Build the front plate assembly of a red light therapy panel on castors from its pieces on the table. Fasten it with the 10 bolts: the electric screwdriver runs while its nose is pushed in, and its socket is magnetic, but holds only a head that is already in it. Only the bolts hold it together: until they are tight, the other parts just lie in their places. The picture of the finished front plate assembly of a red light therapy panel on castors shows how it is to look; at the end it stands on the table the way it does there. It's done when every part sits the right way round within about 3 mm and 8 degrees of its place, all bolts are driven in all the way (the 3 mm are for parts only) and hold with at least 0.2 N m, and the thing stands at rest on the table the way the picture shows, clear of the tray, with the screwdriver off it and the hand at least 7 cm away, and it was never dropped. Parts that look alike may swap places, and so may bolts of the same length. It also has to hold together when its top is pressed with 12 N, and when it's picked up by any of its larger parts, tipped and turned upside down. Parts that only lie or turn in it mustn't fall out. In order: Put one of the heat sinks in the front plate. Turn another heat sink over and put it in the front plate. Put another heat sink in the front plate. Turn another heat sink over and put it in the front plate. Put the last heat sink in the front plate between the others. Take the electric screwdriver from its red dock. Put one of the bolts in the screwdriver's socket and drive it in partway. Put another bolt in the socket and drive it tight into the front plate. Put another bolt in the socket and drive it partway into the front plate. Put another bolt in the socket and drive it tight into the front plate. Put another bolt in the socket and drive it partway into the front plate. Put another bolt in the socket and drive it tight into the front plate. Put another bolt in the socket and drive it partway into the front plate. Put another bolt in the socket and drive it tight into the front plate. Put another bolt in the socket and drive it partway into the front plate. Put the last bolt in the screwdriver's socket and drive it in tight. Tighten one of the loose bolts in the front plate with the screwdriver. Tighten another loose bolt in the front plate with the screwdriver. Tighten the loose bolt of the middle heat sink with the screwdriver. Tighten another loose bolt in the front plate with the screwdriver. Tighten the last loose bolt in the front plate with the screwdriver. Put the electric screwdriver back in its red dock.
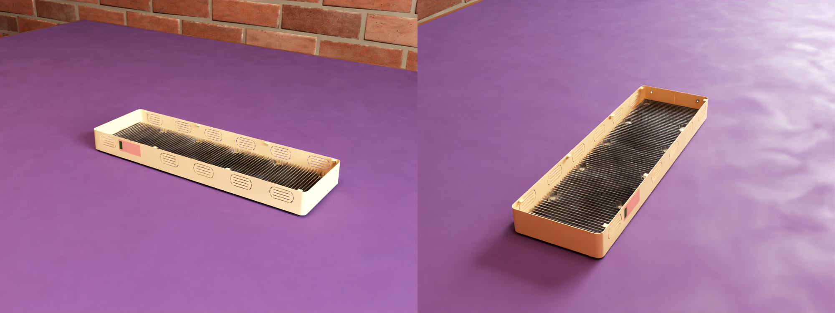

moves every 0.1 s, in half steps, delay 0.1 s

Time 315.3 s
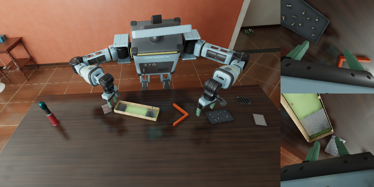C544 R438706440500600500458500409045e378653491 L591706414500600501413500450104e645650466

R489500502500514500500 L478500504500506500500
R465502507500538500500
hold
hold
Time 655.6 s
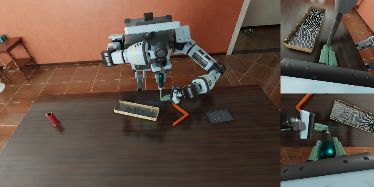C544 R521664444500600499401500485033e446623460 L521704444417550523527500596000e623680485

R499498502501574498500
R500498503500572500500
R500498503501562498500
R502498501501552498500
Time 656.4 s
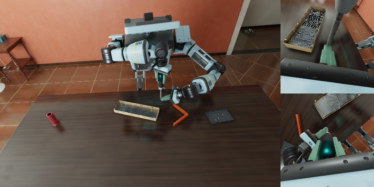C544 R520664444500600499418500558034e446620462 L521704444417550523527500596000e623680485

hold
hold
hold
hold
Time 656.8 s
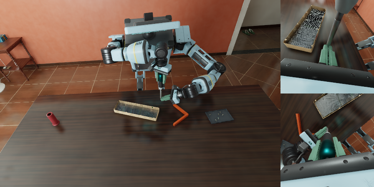C544 R520664444500600499418500557034e446620462 L521704444417550523527500596001e623680485

hold
hold
hold
hold
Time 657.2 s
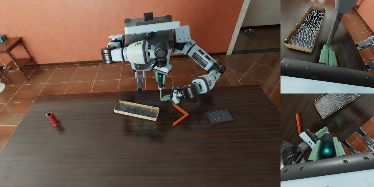C544 R520664444500600500418500557034e446620461 L521704444417550523527500596001e623680485

hold
hold
hold
hold
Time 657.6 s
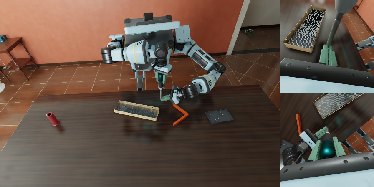C544 R520664444500600500418500557034e446620462 L521704444417550523527500596001e623680485

hold
L500502500500500500514
L500502500500500500508
hold
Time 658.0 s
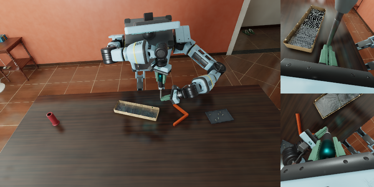C544 R520664444500600500418500557034e446620461 L521704444417550523527500596004e623680485

hold
hold
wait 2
R500496500
R500492500
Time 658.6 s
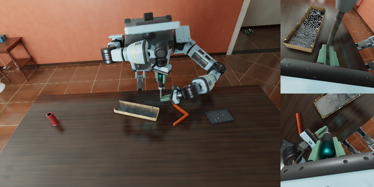C544 R520664444500600500418500557034e446620461 L521704444417550523527500596008e623680485

R500488500
R499484502
R499484502
R500488500
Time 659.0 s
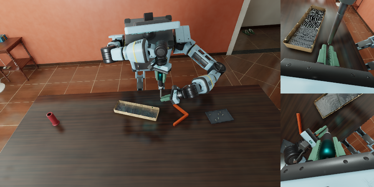C544 R520661444500600500418500557034e446619462 L521704444417550523527500596008e623680485

R498492499500498500500
R493492500
R474494502500496500500
R454496502500492500500
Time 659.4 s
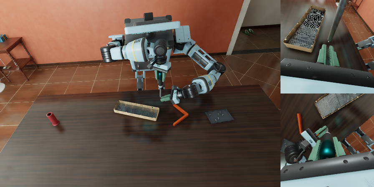C544 R519660444500600500417500556034e446618462 L521704444417550523527500596008e623680485

R434502500500488500500
R416510502500484500500
R407516503502482501500
R403516502502480501500e409514514
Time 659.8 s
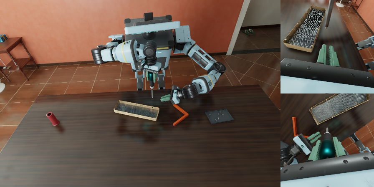C544 R503662445500600499412501547034e432620462 L521704444417550523527500596008e623680485

R404516501500480500500 L492500497500500497500
R404516501500480500500 L482502495
R412520499502484501500 L464502492499500494500
R425524498502486501500 L449500486497500490500
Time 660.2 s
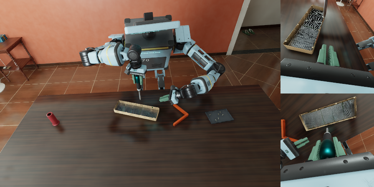C544 R482666445500600499406501533034e411625466 L518704443417552523527500596008e622680483

R445526498499490502500 L432500481496500488500
R465526497499494502500 L422504479496500488500e435484447
R483522500 L417506476495500487500
R494516501 L415506474496500485500
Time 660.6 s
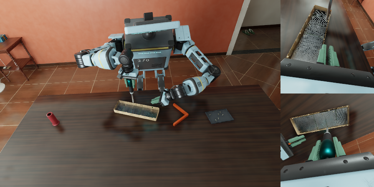C544 R471672444500600499404500527034e400630471 L503705439423559522527500596008e610678474

R500510500 L417506476496500485500
R502502501 L423510477495498487500
R502498501 L435514481495498489500
L450520487497500493500
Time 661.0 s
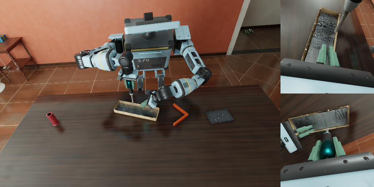C544 R471674445499600499404500527034e400631471 L485707434429568520527500596008e592674464

L470524491499500494500
L485528497
L496524499
L498518499
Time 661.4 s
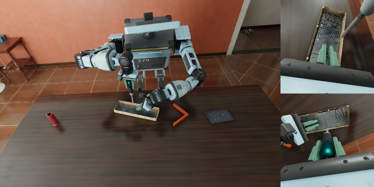C544 R471674445499600499404500527034e400631471 L479713433432570520527499596008e583674462

L500510497
L500506500
hold
hold
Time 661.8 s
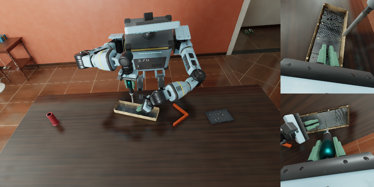C544 R471674445499600499404500527034e400631471 L479715432432570519527500596008e582676462

hold
hold
hold
hold
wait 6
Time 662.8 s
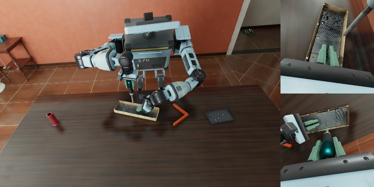C544 R471674445499600499404500527034e400631471 L479715432432570519527500596008e582676462

hold
hold
hold
hold
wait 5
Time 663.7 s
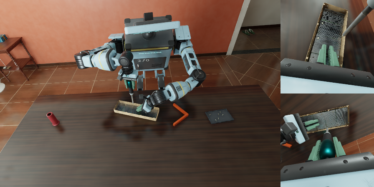C544 R471674445499600499404500527034e400631471 L479715432432570519527500596008e582676462

hold
hold
hold
hold
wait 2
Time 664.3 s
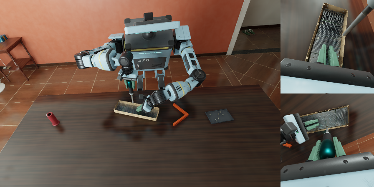C544 R471674445499600499404500527034e400631471 L479715432432570519527500596008e582676462

hold
hold
hold
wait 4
R498502499
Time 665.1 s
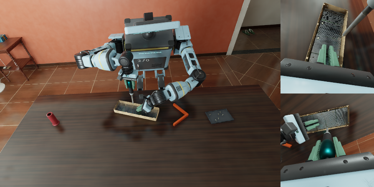C544 R471674445499600499404500527034e400631471 L479715432432570519527500596008e582676462

R498506496
R498508496
R498508499
R500508500
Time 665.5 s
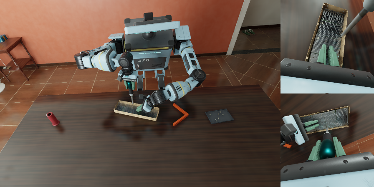C544 R471675444499600500404500527034e399632471 L479715432432570519527500596008e582676462

R500508500
R500510500
R502510501
R500508503
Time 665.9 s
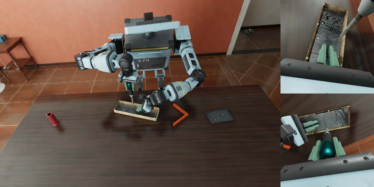C544 R471677444499600499404500527034e399633471 L479715432432570519527500596008e582676462

R500506503
R500506500
R500504500
R499502502
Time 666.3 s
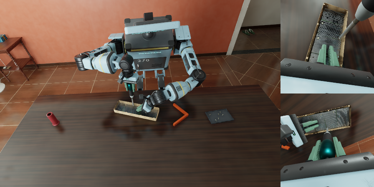C544 R471679444499600499404500527034e399634470 L479715432432570519527500596008e582676462

R499502502
R500502500
hold
R501500498
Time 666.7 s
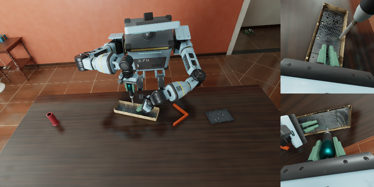C544 R471680444499600499404500527034e399635470 L479715432432570519527500596008e582676462

hold
hold
R501500498
hold
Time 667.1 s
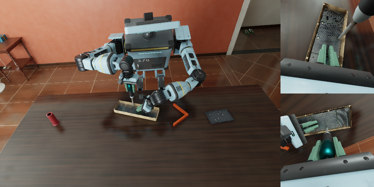C544 R471681444499600499404500527034e399635470 L479715432432570519527500596008e582676462

R500500500
R500500500e498494503
Le501494498
R500498500e500500500 Le500498500
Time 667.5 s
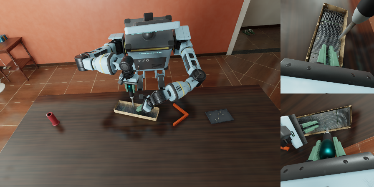C544 R471681444500600499404500527034e399635470 L479715432432570519527500596008e582677462

hold
hold
hold
hold
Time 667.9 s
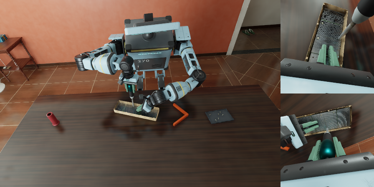C544 R471681444499600499404500527034e399635470 L479714432432570519527500596008e582676462

hold
hold
hold
hold
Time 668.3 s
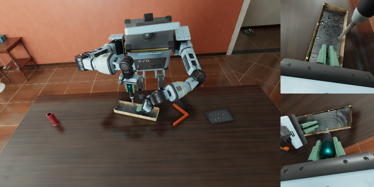C544 R471681444499600499404500527034e399635470 L479715432432570519527500596008e582676462

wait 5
R503500500
hold
R503500500
R501498498
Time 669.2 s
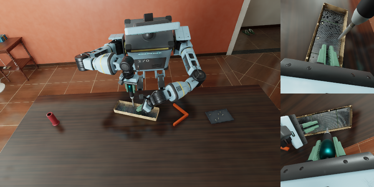C544 R471681444499600499404499527034e399635470 L479715432432570519527500596008e582676462

R501498498500500497500
hold
R499500502
hold
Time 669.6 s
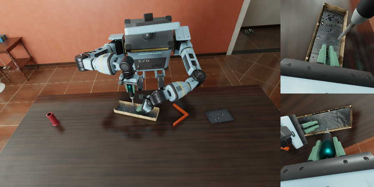C544 R471681444500600500404500527034e399635470 L479715432432570519527500596008e582676462

hold
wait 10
L500504500
L500510500
L500512500
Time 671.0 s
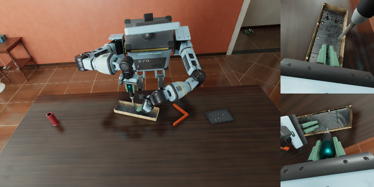C544 R471681444500600499404500527034e399635470 L479715432432570519527500596008e582676462

L502512501
hold
hold
hold
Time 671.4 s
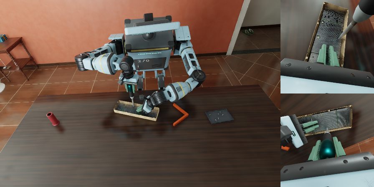C544 R471681444500600499404500527034e399635470 L479716432431570519527500596008e582677463

hold
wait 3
R501504498
R501508498
R500510500
